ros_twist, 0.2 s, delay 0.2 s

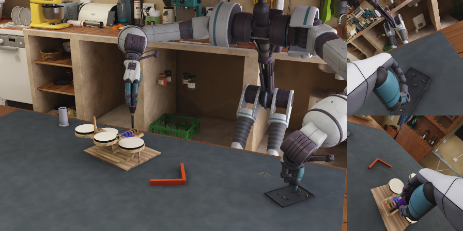R 613 -404 969, 5 -3 -100, 94 34 3, 24, tips 22 36 153, 34 79 154, 9 81 154. L 731 305 789, -4 2 -100, 91 41 -3, 0, tips 24 -45 133, 27 -72 136, 9 -54 93. Base. Camera 2017 472 1547, -84 -41 -37, -44 90 0

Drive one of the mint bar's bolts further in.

right_twist: {linear: {x: 0.013, y: 0.001, z: 0.005}, angular: {x: 0.00, y: 0.00, z: 0.00}}
right_gripper: {position: 0.009}
right_thumb: {thumb_x: 0.000, thumb_y: 0.000, thumb_z: 0.000}
right_index: {index_x: 0.000, index_y: 0.000, index_z: 0.000}
right_middle: {middle_x: 0.000, middle_y: 0.000, middle_z: 0.000}
left_twist: {linear: {x: 0.000, y: 0.000, z: 0.000}, angular: {x: 0.00, y: 0.00, z: 0.00}}
left_gripper: {position: 0.000}
left_thumb: {thumb_x: 0.000, thumb_y: 0.000, thumb_z: 0.000}
left_index: {index_x: 0.000, index_y: 0.000, index_z: 0.000}
left_middle: {middle_x: 0.000, middle_y: 0.000, middle_z: 0.000}
cmd_vel: {linear: {x: 0.000, y: 0.000}, angular: {z: 0.00}}
